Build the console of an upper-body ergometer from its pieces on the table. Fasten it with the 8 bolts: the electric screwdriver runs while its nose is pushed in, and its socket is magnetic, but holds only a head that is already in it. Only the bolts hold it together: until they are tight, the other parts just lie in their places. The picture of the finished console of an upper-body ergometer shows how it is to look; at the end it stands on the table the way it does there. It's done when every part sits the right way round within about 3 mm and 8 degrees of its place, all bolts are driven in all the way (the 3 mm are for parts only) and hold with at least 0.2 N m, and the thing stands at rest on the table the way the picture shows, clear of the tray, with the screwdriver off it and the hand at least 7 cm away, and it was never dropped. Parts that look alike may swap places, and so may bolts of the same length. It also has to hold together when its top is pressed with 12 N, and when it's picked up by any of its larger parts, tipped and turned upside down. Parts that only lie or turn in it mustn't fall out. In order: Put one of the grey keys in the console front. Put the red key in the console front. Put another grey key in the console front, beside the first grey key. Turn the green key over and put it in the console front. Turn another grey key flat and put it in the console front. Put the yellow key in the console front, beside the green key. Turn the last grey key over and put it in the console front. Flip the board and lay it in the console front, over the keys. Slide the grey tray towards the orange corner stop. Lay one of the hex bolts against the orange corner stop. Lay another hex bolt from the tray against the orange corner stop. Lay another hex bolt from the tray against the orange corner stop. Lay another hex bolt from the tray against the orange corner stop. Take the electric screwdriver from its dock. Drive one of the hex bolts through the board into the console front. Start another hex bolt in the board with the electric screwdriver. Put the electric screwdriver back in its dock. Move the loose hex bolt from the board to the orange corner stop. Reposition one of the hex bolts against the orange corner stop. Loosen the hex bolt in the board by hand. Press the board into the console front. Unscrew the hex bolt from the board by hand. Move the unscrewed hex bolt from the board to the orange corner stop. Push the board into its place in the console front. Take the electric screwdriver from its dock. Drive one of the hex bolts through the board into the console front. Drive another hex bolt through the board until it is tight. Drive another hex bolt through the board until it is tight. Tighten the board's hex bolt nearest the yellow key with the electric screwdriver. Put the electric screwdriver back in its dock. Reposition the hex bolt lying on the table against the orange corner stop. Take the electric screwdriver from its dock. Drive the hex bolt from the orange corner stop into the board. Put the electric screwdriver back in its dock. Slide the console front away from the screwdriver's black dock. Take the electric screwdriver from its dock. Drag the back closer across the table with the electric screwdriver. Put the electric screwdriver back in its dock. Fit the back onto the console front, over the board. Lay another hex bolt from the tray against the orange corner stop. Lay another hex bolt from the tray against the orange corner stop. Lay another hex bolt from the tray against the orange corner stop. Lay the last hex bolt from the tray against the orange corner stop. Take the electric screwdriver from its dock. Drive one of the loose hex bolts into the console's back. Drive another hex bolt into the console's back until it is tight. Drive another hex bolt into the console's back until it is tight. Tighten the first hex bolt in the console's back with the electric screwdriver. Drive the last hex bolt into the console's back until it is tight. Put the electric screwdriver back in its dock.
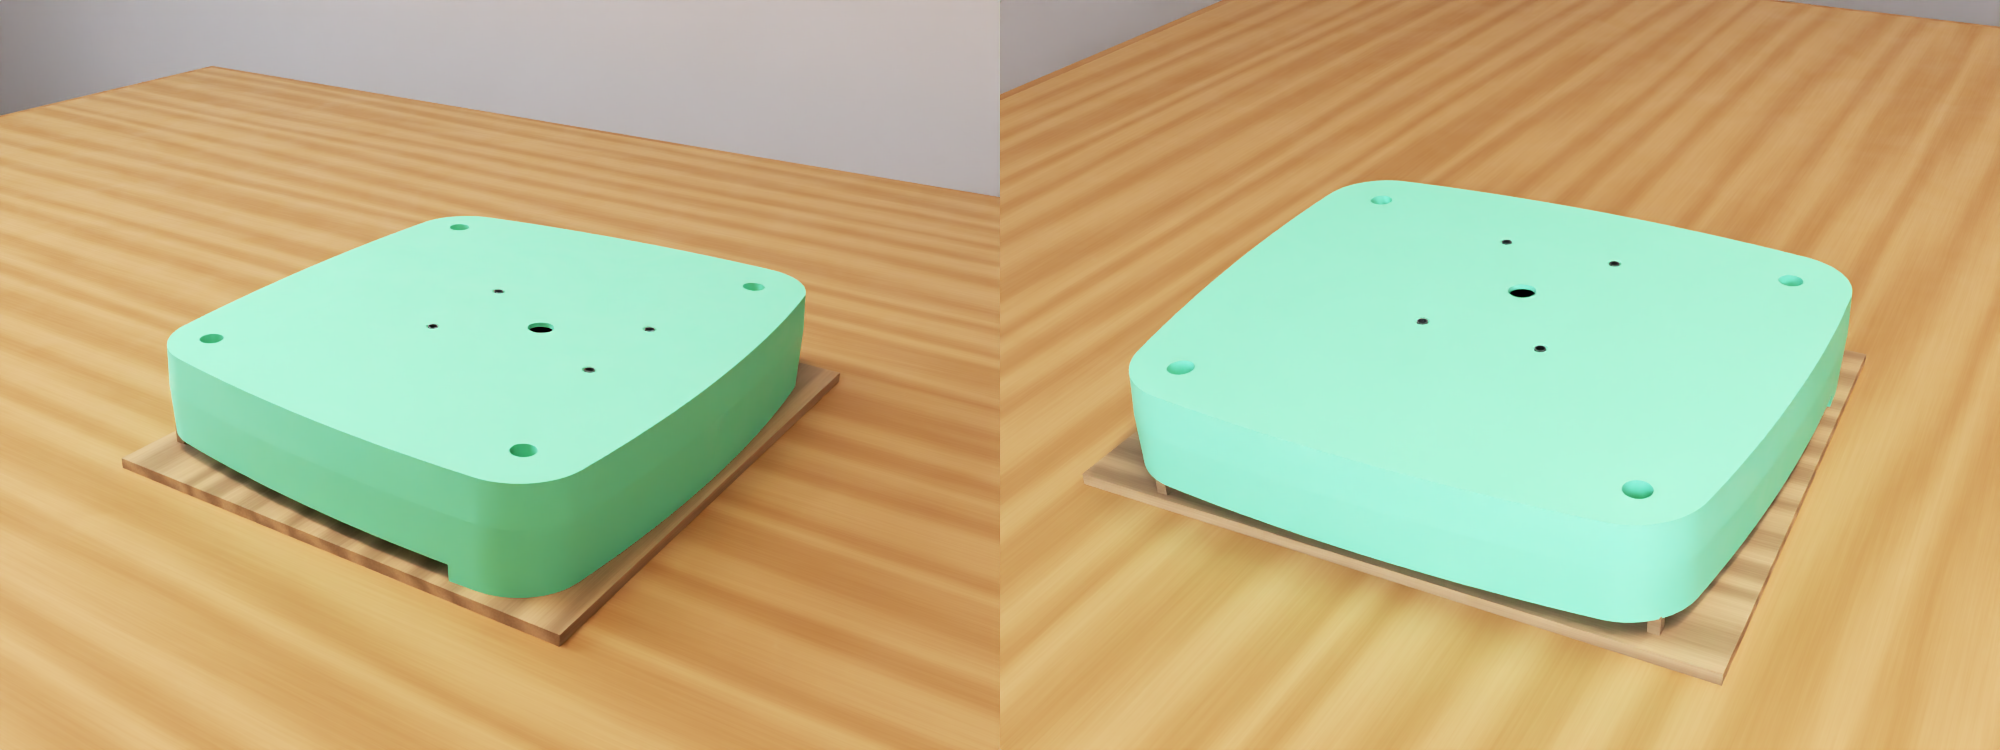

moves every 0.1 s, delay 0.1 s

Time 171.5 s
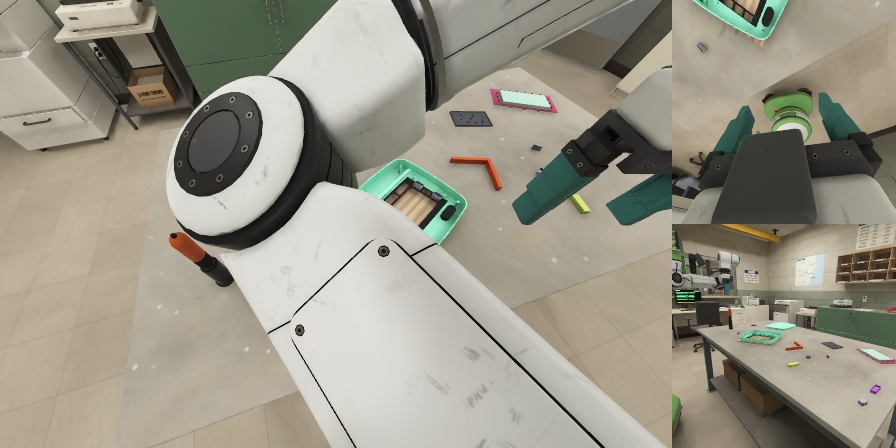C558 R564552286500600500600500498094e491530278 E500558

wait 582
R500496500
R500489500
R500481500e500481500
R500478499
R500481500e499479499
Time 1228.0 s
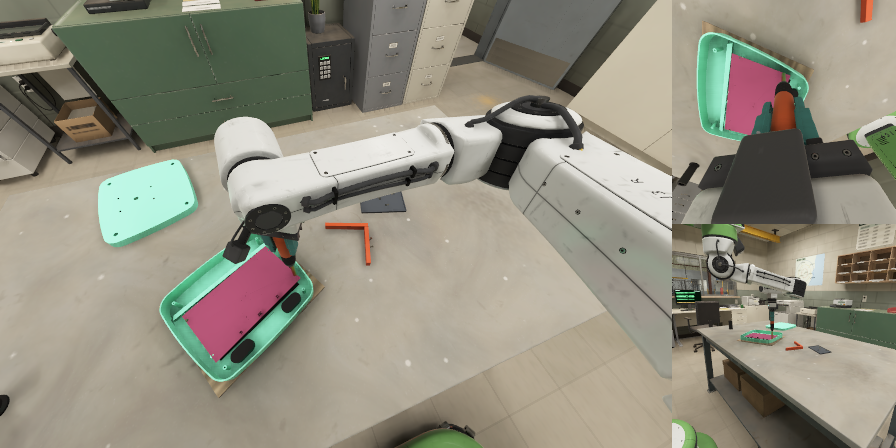C555 R475602306499600500598501483030e561544313 E480556

hold
hold
hold
hold
hold
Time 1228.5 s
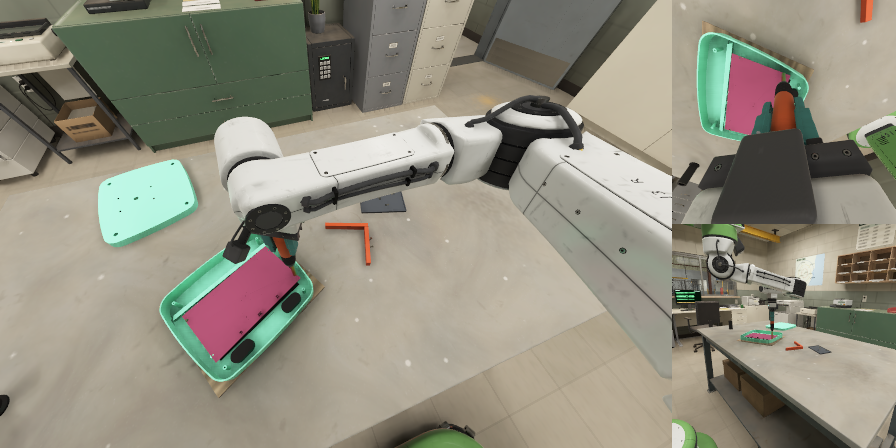C555 R475602306499600500598501483030e561544313 E480556

hold
hold
hold
hold
R500505499
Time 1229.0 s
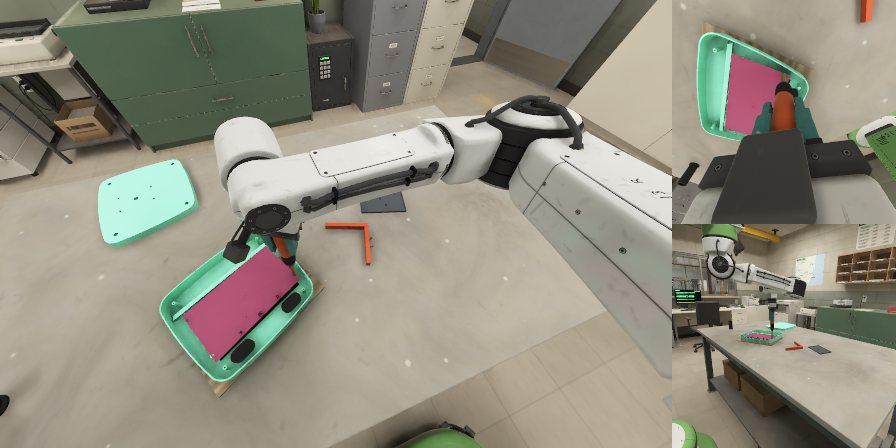C555 R475602306499600500598501483030e561544313 E480556

hold
hold
R501505498
hold
hold
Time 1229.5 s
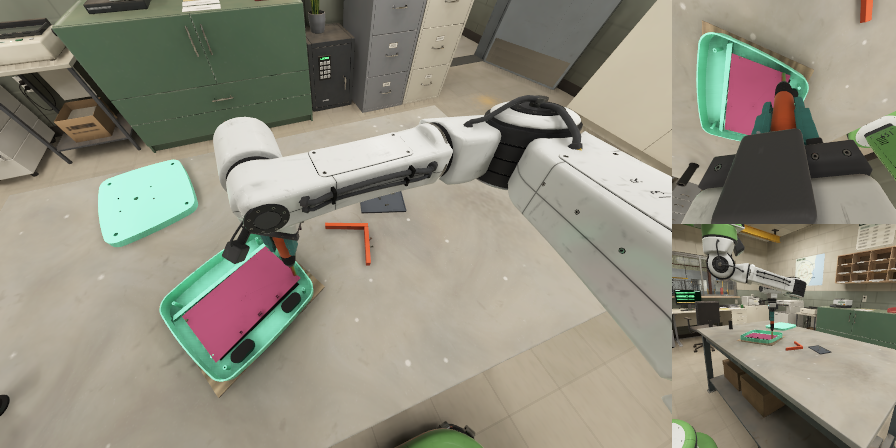C555 R475602306499600500598501483030e561544313 E480556

hold
hold
hold
hold
hold
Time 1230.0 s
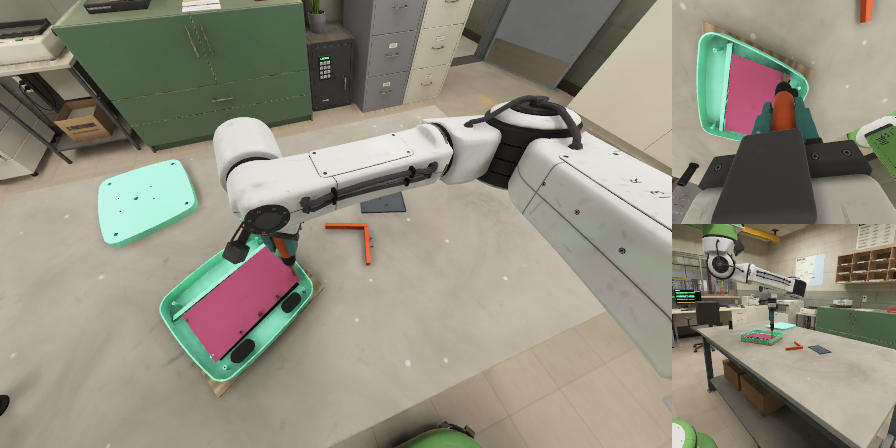C555 R475602306499600500598501483030e561544313 E480556

hold
hold
hold
hold
hold
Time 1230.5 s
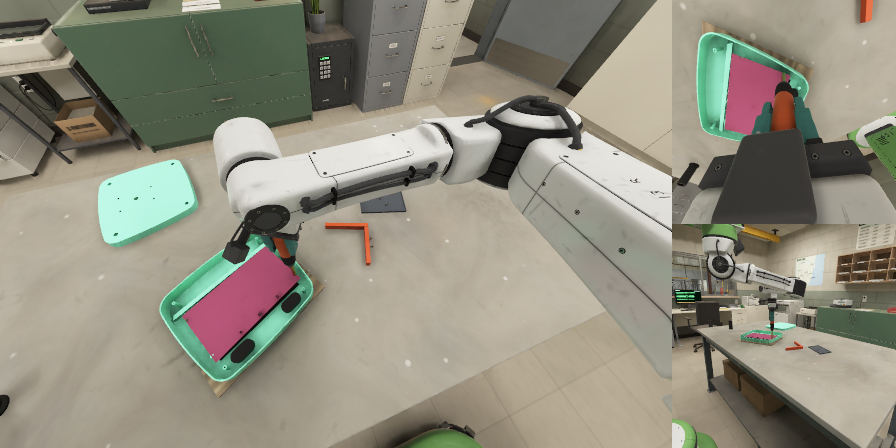C555 R475602306499600500598501483030e561544313 E480556

hold
hold
hold
R501499498
R501492498
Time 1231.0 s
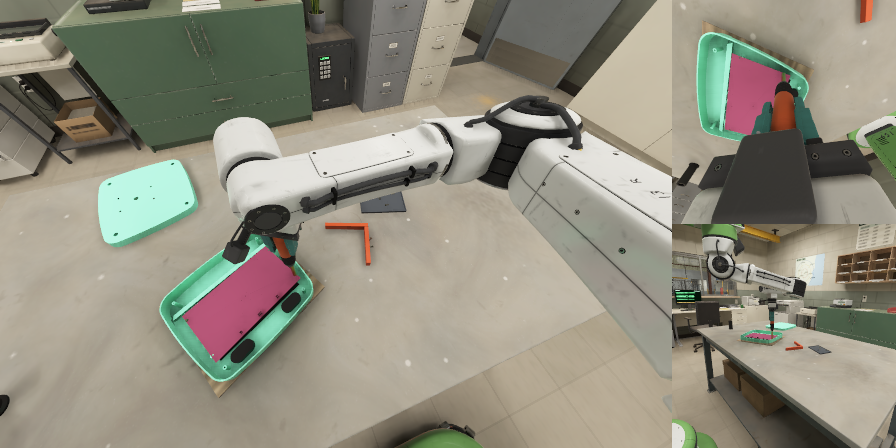C555 R475602306499600500598501483030e561544313 E480556

R500492498
hold
hold
R501498499
hold
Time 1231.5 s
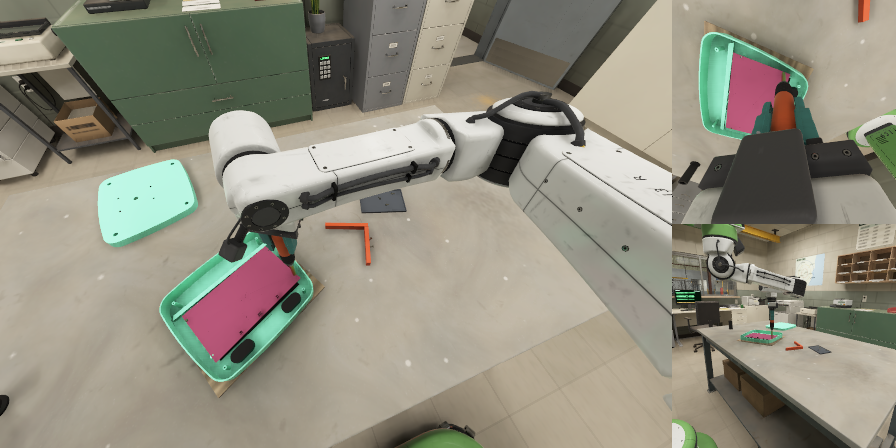C555 R475600306499600501598501482030e561543313 E480556

hold
hold
R501498499
R501497499
hold
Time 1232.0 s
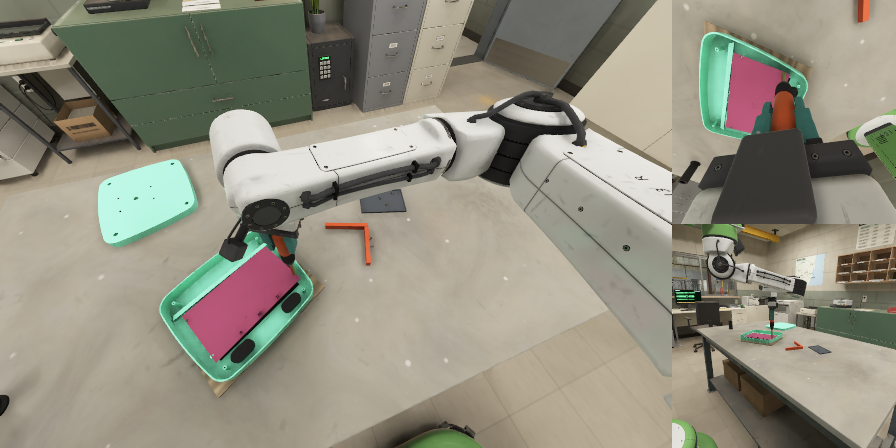C555 R475599306499600500598501482030e561543313 E480556

R500499499
R500501499
R500502499
R500502499
R501502499
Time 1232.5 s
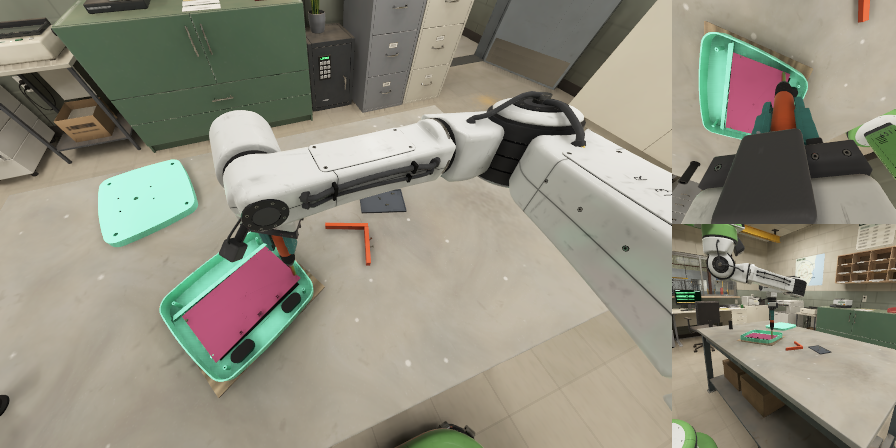C555 R475600306499600500598501482030e561543313 E480556

R501502499
hold
R501501498
R501501498
R501502498
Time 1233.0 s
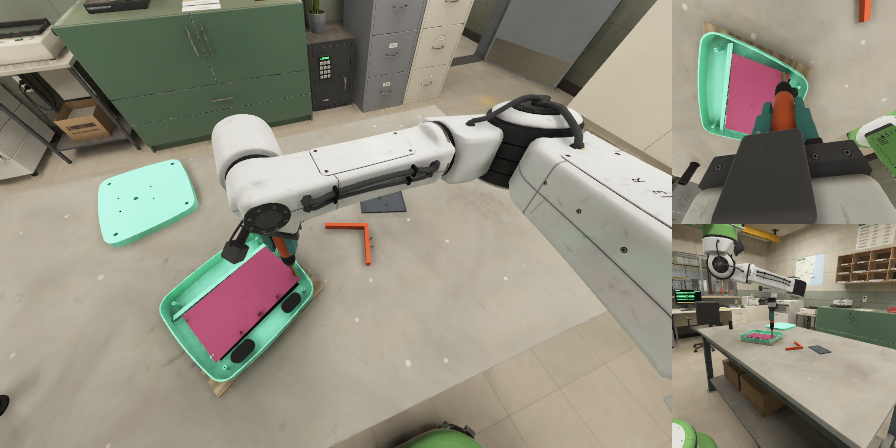C555 R475601306499600501598501482030e561544313 E480556

R500499500499500500500
hold
R500499499
hold
hold
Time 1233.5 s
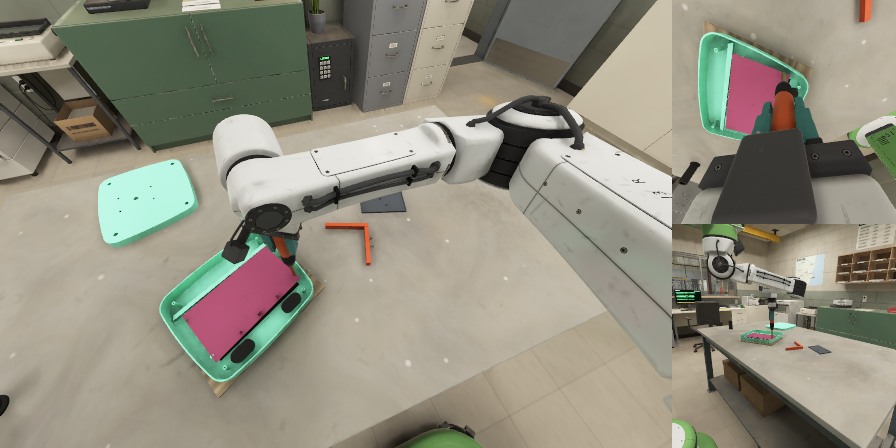C555 R475601306499600501598501482030e561544313 E480556

hold
hold
R500498499499500499500
R501498499498500499500
R501497498
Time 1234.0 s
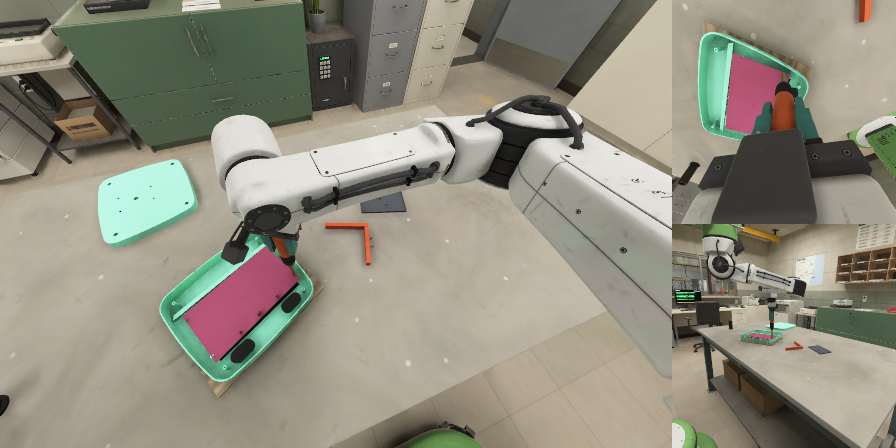C555 R475601306499600501598501482030e561544313 E480556

hold
R501498496
hold
R500499500500500500500
R501499499498500499500
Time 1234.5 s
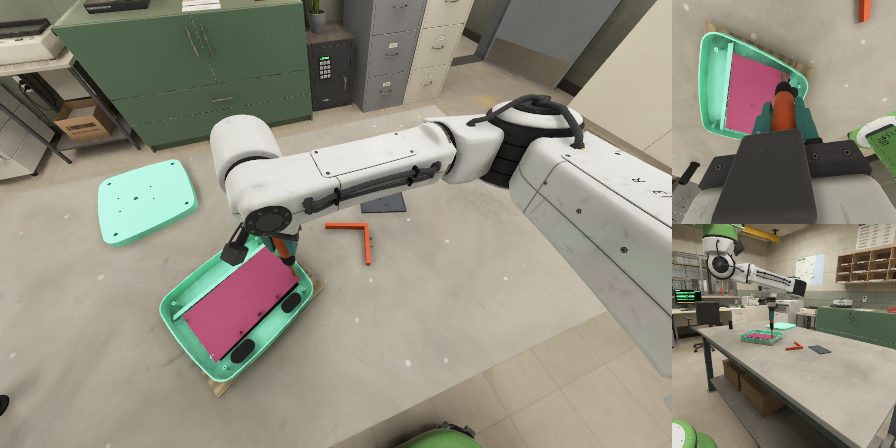C555 R475600306499600502598501483030e561544313 E480556

hold
hold
hold
hold
hold
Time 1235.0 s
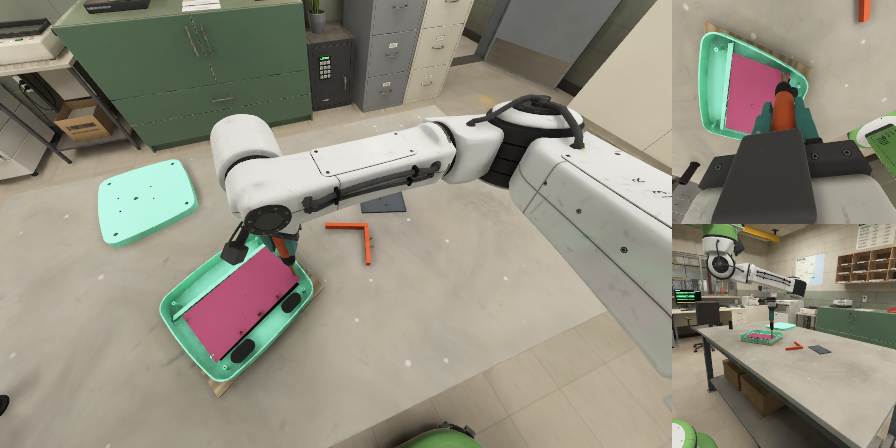C555 R475600306499600501598501482030e561544313 E480556

hold
R501498498498500499500
R502497497
hold
R502499497
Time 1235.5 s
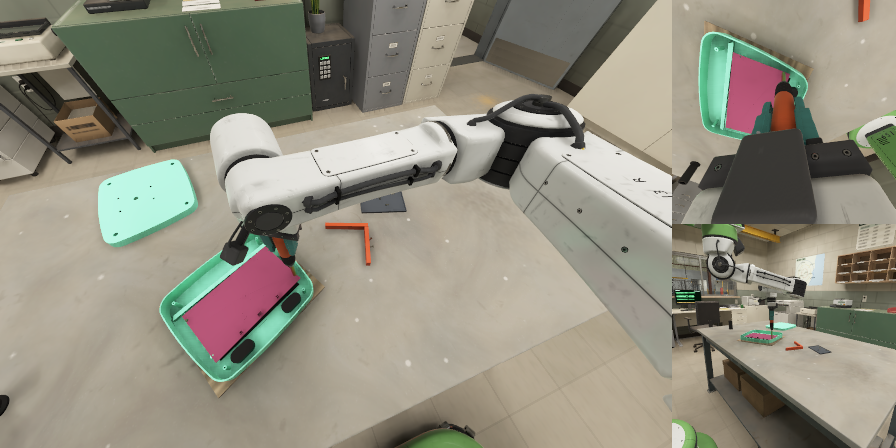C555 R475600305499600501598501482030e561544313 E480556

R502500497
R502501498
R501502498
R500499499499500499500
R501498499
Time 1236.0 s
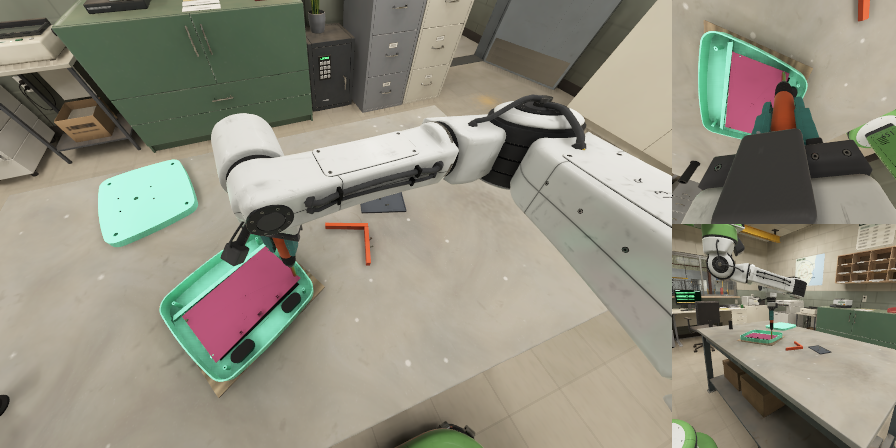C555 R475600305499600501598501482030e562544313 E480556

R501498499
hold
hold
hold
hold
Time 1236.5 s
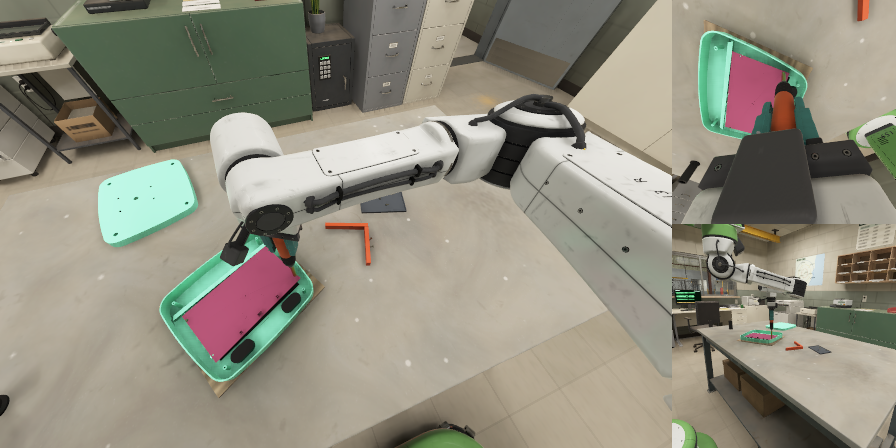C555 R475599305499600501598501482030e562544313 E480556

hold
R501500499498500499500
hold
R501502498
R501503498
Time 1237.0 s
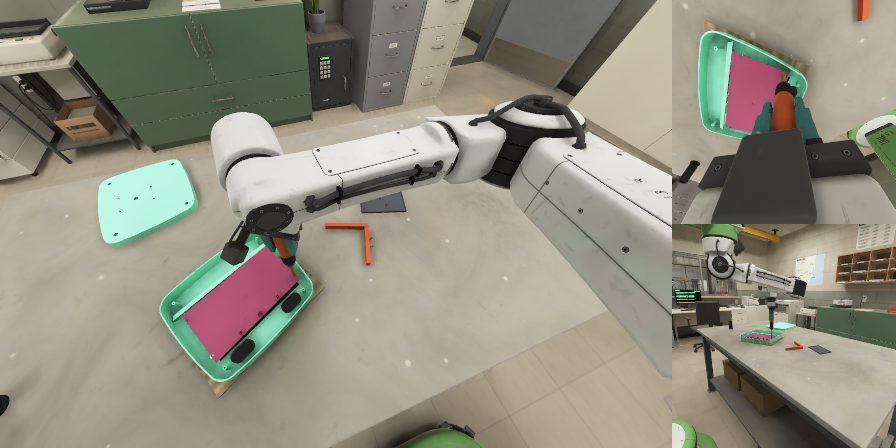C555 R475600305499600501598502482030e562544313 E480556

hold
R501502497
R501503497
hold
R502504497
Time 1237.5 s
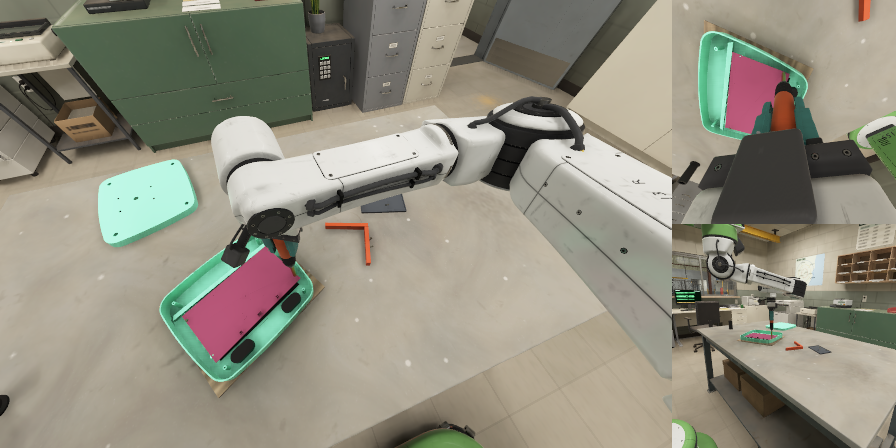C555 R475600305499600502598502482030e562545313 E480556

R502504498
R502504498
hold
R501503498497500498500
hold
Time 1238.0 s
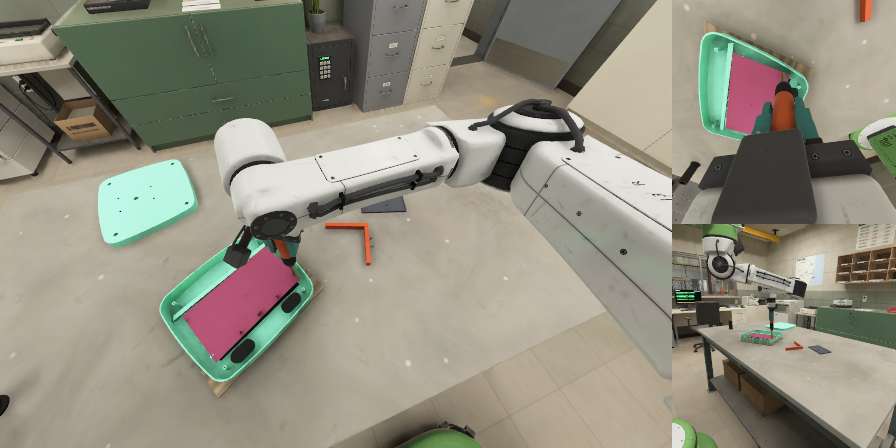C555 R475601305498600502598502482030e562545313 E480556

R501502498
hold
hold
hold
hold
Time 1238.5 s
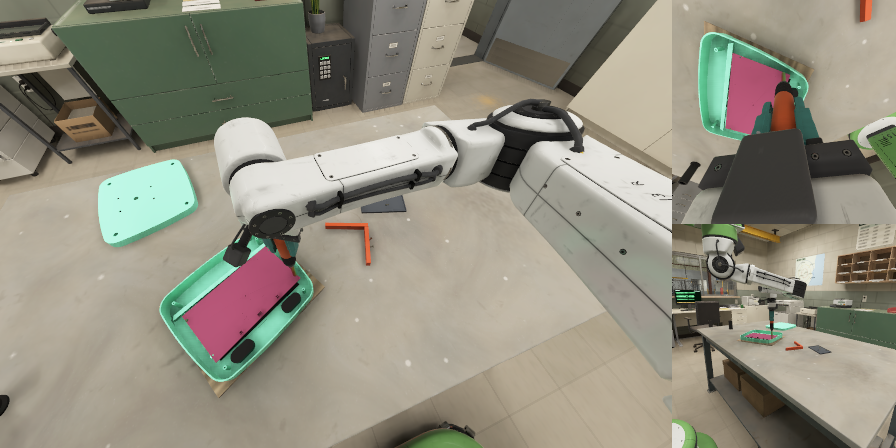C555 R475601306498600502598502482030e562545313 E480556

R501502497
hold
R500502497
hold
R501502496
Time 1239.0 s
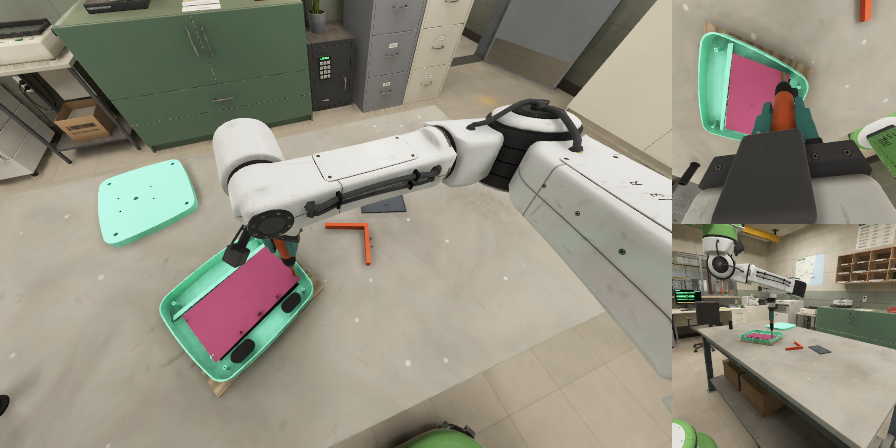C555 R475601305499600502598502482030e562545313 E480556

hold
R502502497
hold
R501501498
hold
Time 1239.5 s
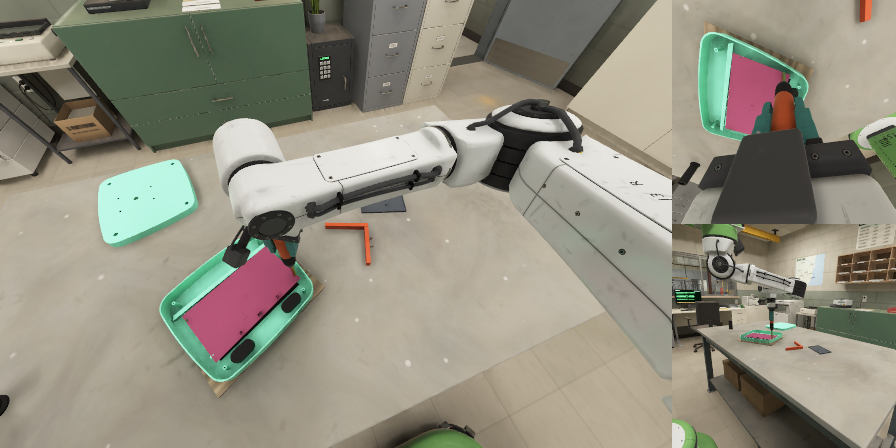C555 R475601305498600502598502482030e562545313 E480556

hold
R501502497
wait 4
R502503497
hold
R501503497
hold
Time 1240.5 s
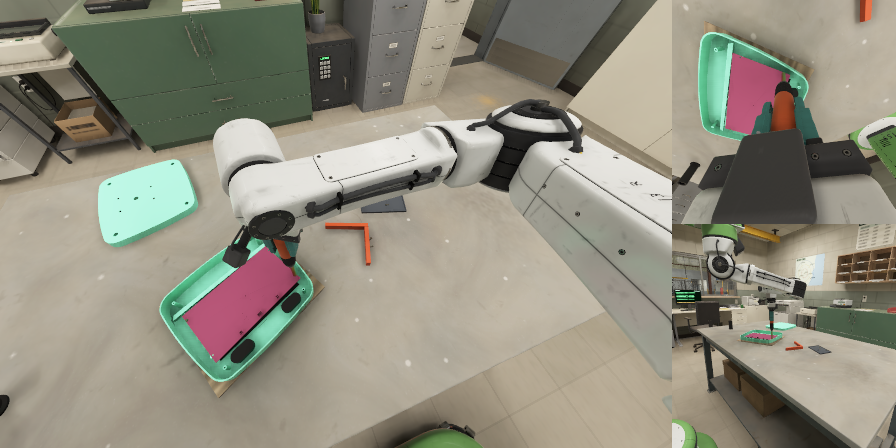C555 R475601305498600502598502482030e562545313 E480556

R501503497
R502504498
hold
hold
hold
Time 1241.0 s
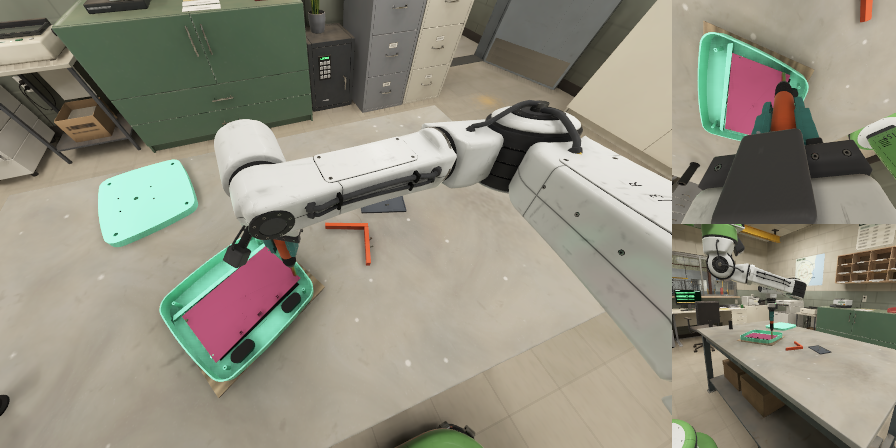C555 R475602306498600502598502482030e562546313 E480556

R501503497
hold
hold
hold
hold
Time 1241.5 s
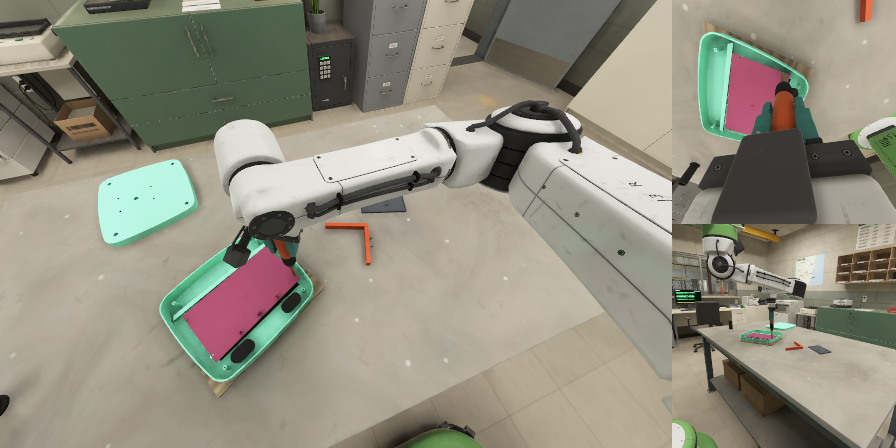C555 R475602306498600502598502482030e562546313 E480556

hold
hold
hold
hold
hold
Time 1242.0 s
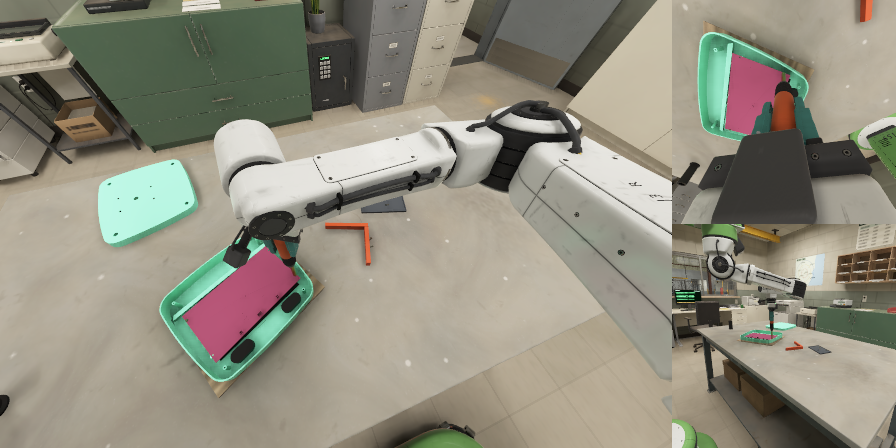C555 R475602306498600502598502482030e562545313 E480556

hold
hold
hold
hold
hold
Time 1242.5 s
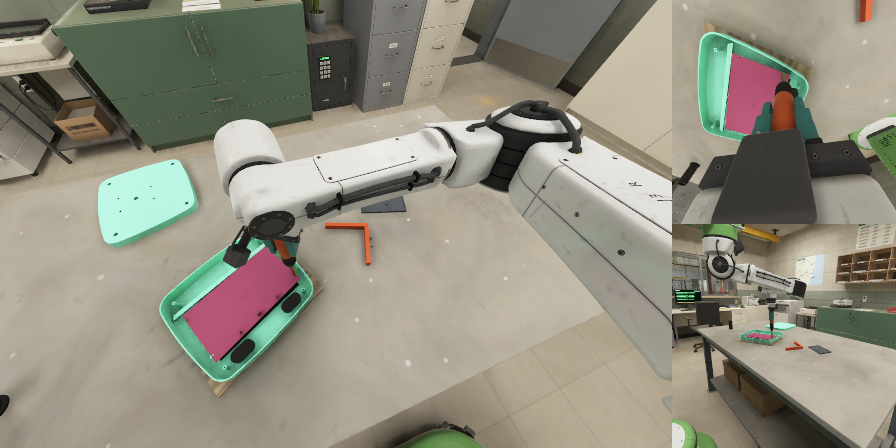C555 R475602306498600502598502482030e562545313 E480556

hold
hold
hold
hold
R501504497
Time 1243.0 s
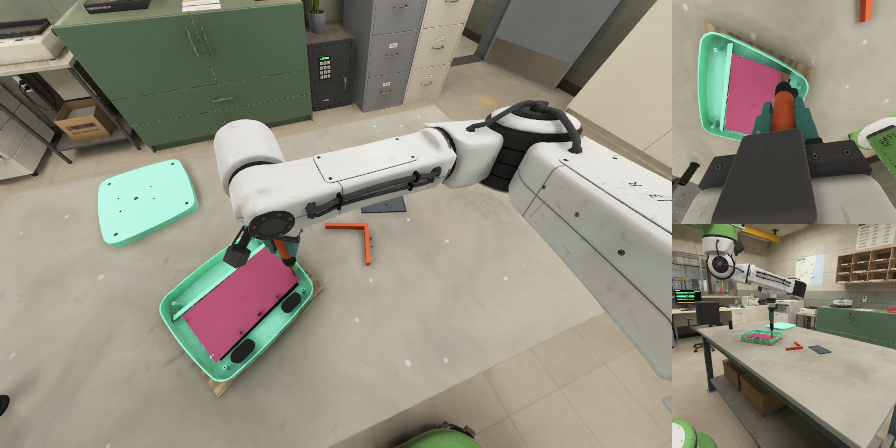C555 R475602306498600502598502482030e562545313 E480556

hold
hold
hold
hold
hold
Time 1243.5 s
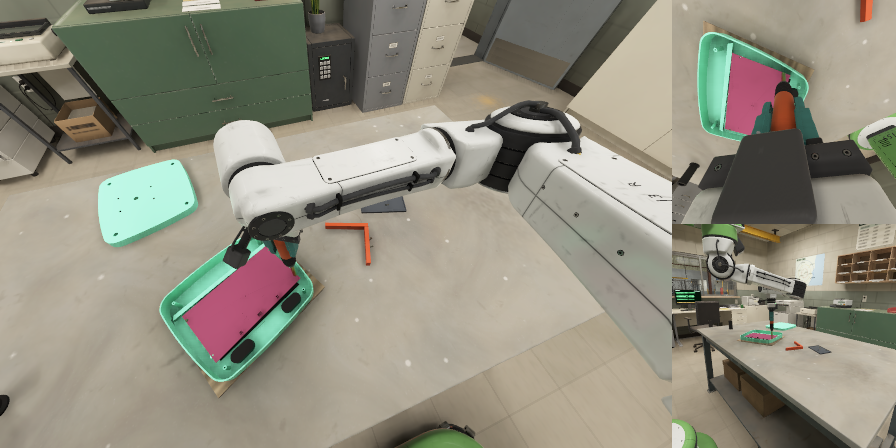C555 R475602305498600502598502482030e562546313 E480556

hold
hold
hold
hold
hold
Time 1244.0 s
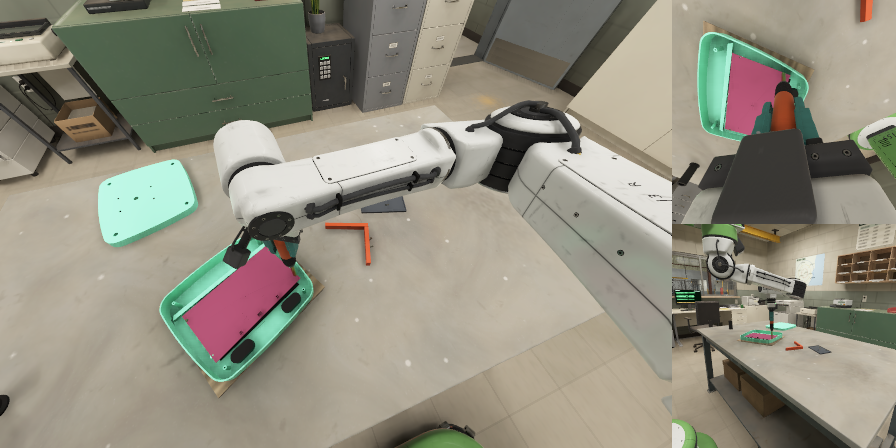C555 R475602305498600502598502482030e562546313 E480556

hold
hold
hold
hold
hold
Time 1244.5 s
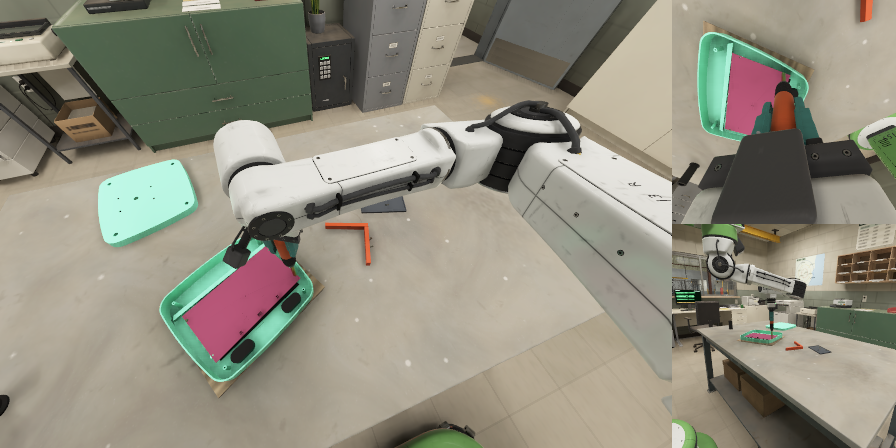C555 R475602305498600502598502482030e562546313 E480556

hold
hold
R501504497
hold
R501505497
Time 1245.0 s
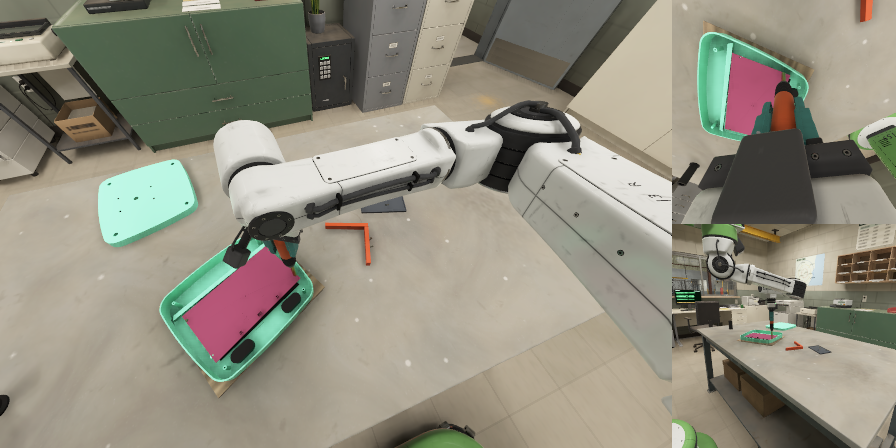C555 R475602305499600502598502482030e561546313 E480556

hold
hold
hold
hold
hold
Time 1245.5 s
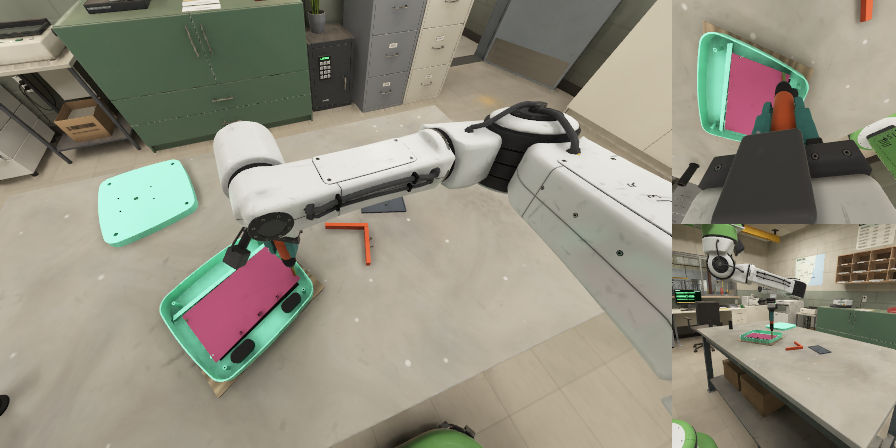C555 R475602305499600502598502482030e561546313 E480556

hold
hold
hold
hold
hold
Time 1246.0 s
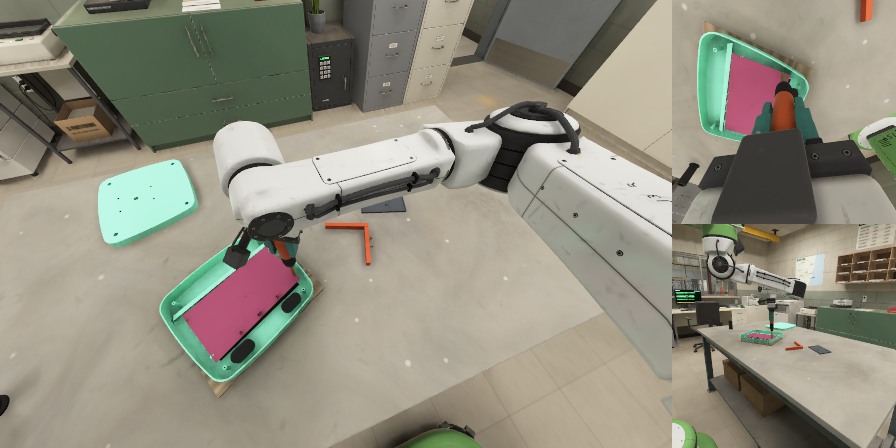C555 R475602305499600502598502482030e561546313 E480556

hold
hold
hold
hold
hold
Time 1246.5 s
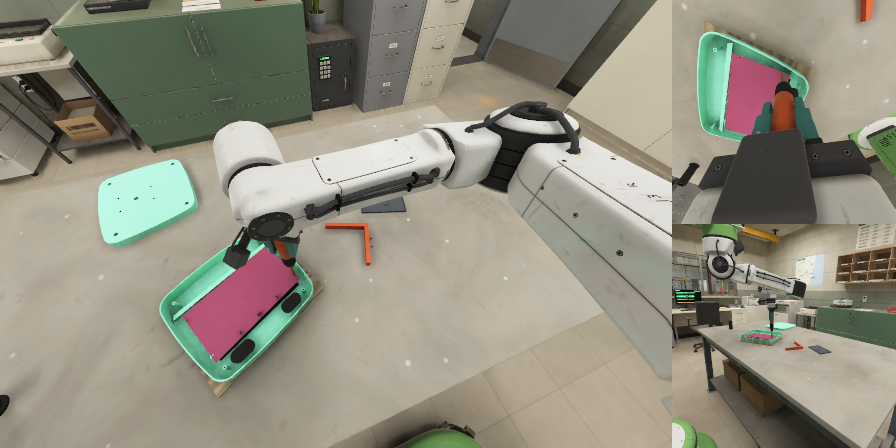C555 R475602305499600502598502482030e561546313 E480556

hold
R502498497
R502492498
R502492498
hold
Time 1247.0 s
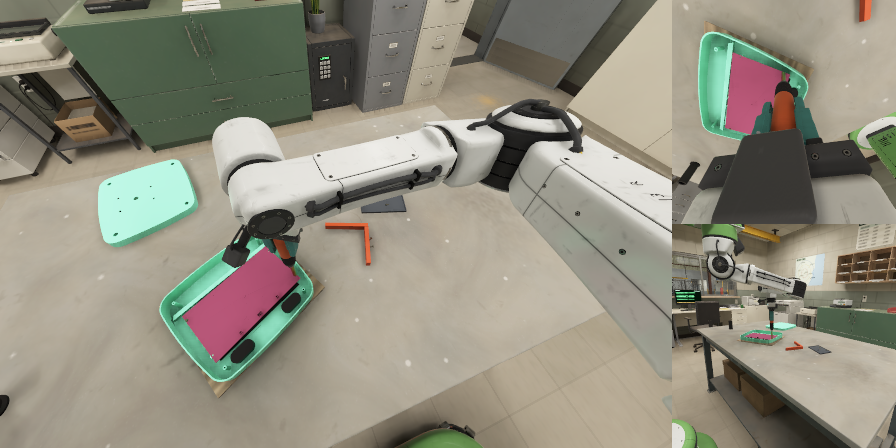C555 R475600305498600502598502482030e562545313 E480556

hold
hold
hold
hold
hold
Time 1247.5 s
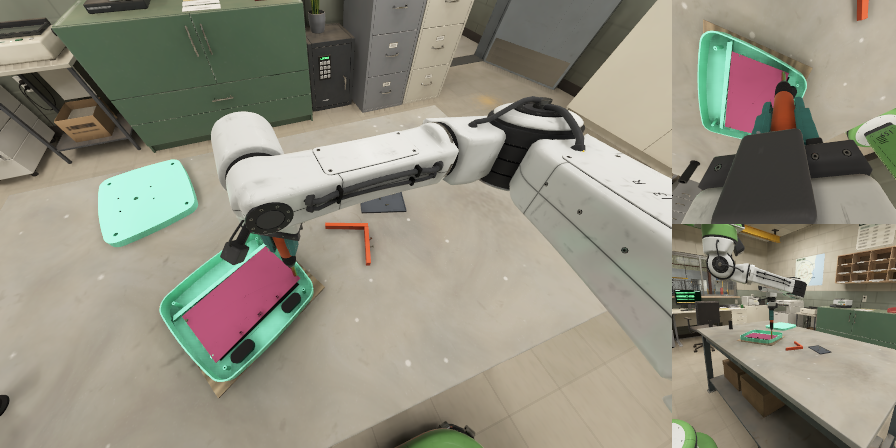C555 R476599305499600501598501482030e562545313 E480556

R500498500
R500498501
R499498502
R499499502
R499500501
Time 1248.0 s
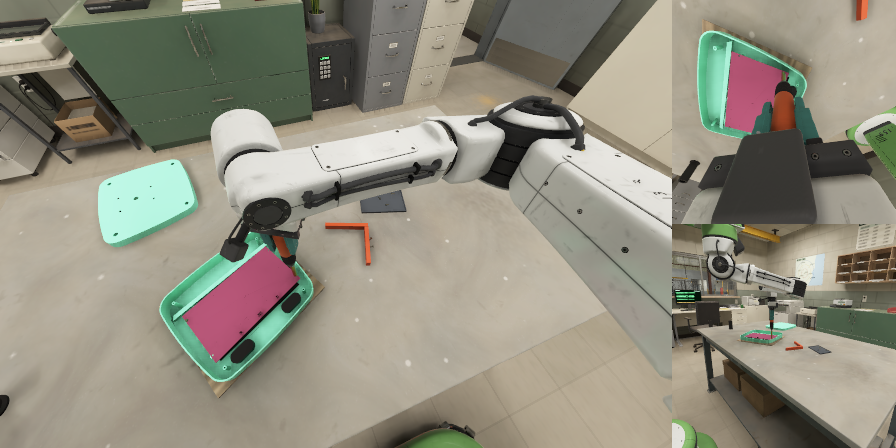C555 R475599306500600499598500482030e561544313 E480556

R500501501
R500502500
R500502500
R500502500
R500502500
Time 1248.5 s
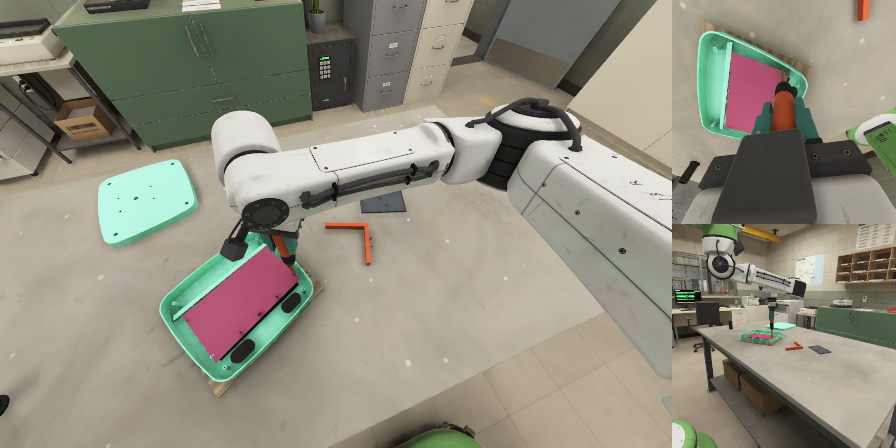C555 R475600306500600499598500482030e561545313 E480556

R500499500
hold
hold
hold
hold
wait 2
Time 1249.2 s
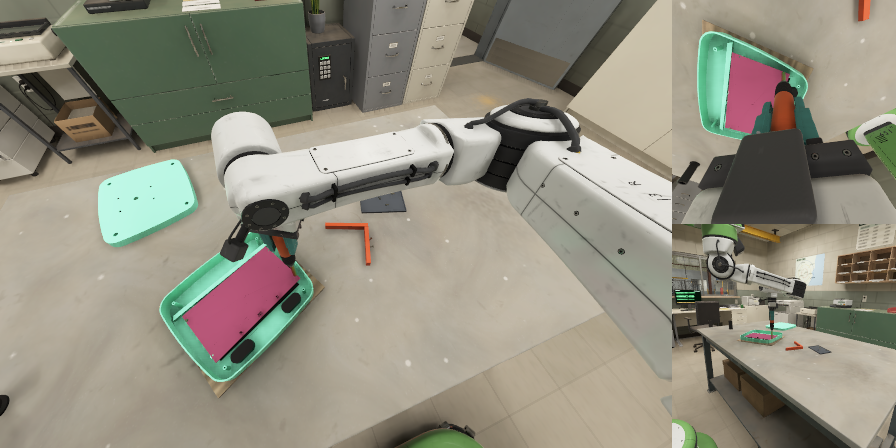C555 R475600306500600500598500482030e561545313 E480556

hold
R500498499
R500497499
R501496499
hold
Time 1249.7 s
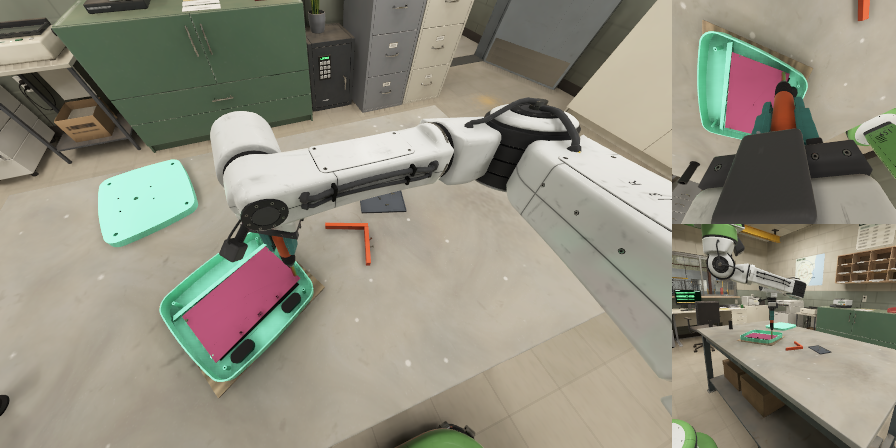C555 R475600306500600499598500482030e561545313 E480556

R500499500
R500501500
R500501499
R500501499
R500501500
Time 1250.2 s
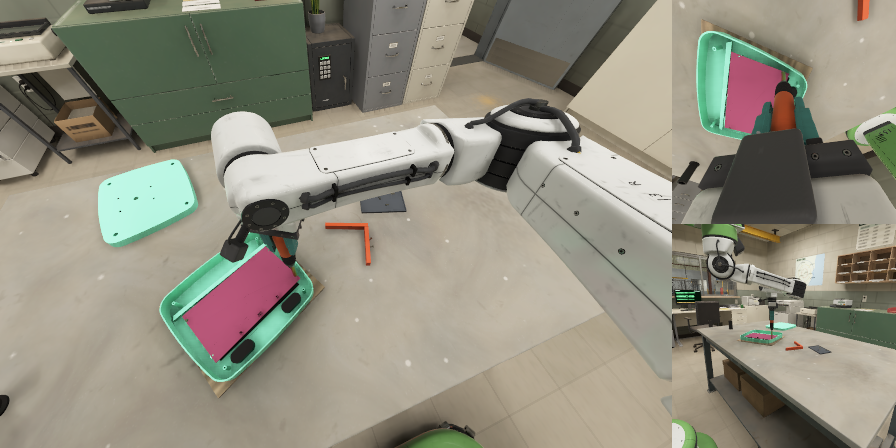C555 R475600306500600499598500482030e561545313 E480556

R500499500
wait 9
R500500500
R500501500
R500502500
R500503499
R500503499
R500504499
R500504499
